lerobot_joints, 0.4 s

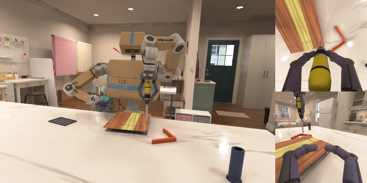R joints 49 44 -111 126 52 -16 121, 387 -56 103, 70 71 -2, 71 -70 0, 16, tips 0 -17 130, 0 16 130. L joints 135 14 -125 82 -71 42 58, 453 203 207, 2 -2 -100, 9 100 -2, 25, tips 0 21 146, 0 -21 146. Torso joints 386. Base. Camera 1319 361 378, -96 -24 -16, -24 97 4
{"right_j1.pos": 48.6, "right_j2.pos": 43.6, "right_j3.pos": -110.6, "right_j4.pos": 125.8, "right_j5.pos": 52.2, "right_j6.pos": -15.9, "right_j7.pos": 121.0, "right_grip.pos": 13, "right_thumb_x.pos": 0.0, "right_thumb_y.pos": -16.6, "right_thumb_z.pos": 129.7, "right_index_x.pos": 0.0, "right_index_y.pos": 15.9, "right_index_z.pos": 130.2, "left_j1.pos": 135.2, "left_j2.pos": 13.9, "left_j3.pos": -125.1, "left_j4.pos": 82.3, "left_j5.pos": -71.3, "left_j6.pos": 42.2, "left_j7.pos": 58.2, "left_grip.pos": 20, "left_thumb_x.pos": 0.0, "left_thumb_y.pos": 20.7, "left_thumb_z.pos": 145.9, "left_index_x.pos": 0.0, "left_index_y.pos": -20.7, "left_index_z.pos": 145.9, "t1.pos": 386.0, "forward.pos": 0.0, "left.pos": 0.0, "turn_left.pos": 0.0}

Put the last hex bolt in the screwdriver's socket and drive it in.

{"right_j1.pos": 48.6, "right_j2.pos": 43.6, "right_j3.pos": -110.6, "right_j4.pos": 125.8, "right_j5.pos": 52.2, "right_j6.pos": -15.9, "right_j7.pos": 121.0, "right_grip.pos": 12, "right_thumb_x.pos": 0.0, "right_thumb_y.pos": -16.5, "right_thumb_z.pos": 129.7, "right_index_x.pos": 0.0, "right_index_y.pos": 16.0, "right_index_z.pos": 130.1, "left_j1.pos": 133.6, "left_j2.pos": 16.0, "left_j3.pos": -123.7, "left_j4.pos": 86.1, "left_j5.pos": -70.4, "left_j6.pos": 38.8, "left_j7.pos": 60.7, "left_grip.pos": 8, "left_thumb_x.pos": 0.0, "left_thumb_y.pos": -0.8, "left_thumb_z.pos": 137.5, "left_index_x.pos": 0.0, "left_index_y.pos": 13.7, "left_index_z.pos": 128.0, "t1.pos": 386.0, "forward.pos": 0.0, "left.pos": 0.0, "turn_left.pos": 0.0}
